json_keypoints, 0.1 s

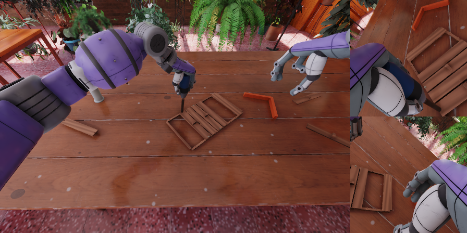R 484 -300 253, 0 0 -100, 98 21 0, 48, tips 15 15 124, 24 78 125, 6 78 125, -10 40 66. L 601 -36 139, 2 3 -100, -50 87 1, 26, tips 19 -26 124, 20 -69 125, 4 -65 124, -12 -64 122. Base. Head -1 50. Camera 182 -1 478, 64 -1 -77, -1 -100 0
{"right": {"points": [483.9, -299.7, 373.3, 451.1, -306.8, 253.2, 517.4, -292.7, 253.4], "thumb": [15.1, 15.3, 124.1], "index": [23.8, 78.2, 125.1], "middle": [6.4, 77.9, 124.7], "ring": [-9.9, 40.2, 65.7]}, "left": {"points": [598.0, -39.0, 259.2, 589.3, -15.8, 139.5, 612.4, -55.7, 139.0], "thumb": [19.1, -26.2, 124.1], "index": [19.9, -69.4, 125.3], "middle": [4.1, -65.3, 123.9], "ring": [-12.3, -64.4, 121.6]}, "base": [0.0, 0.0, 0.000], "head": [-0.010, 0.873]}

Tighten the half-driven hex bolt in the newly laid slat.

{"right": {"points": [484.5, -299.7, 372.8, 451.7, -306.8, 252.8, 517.7, -292.8, 252.9], "thumb": [15.1, 15.8, 124.1], "index": [23.8, 78.4, 125.1], "ring": [-9.9, 39.9, 65.5]}, "left": {"points": [598.1, -39.2, 250.2, 593.3, -22.8, 130.5, 608.3, -48.6, 130.1], "thumb": [20.6, -55.2, 113.1], "index": [19.8, -49.4, 119.4], "middle": [4.3, -61.9, 122.4], "ring": [-12.3, -64.9, 121.6]}, "base": [0.0, 0.1, 0.000], "head": [-0.012, 0.873]}
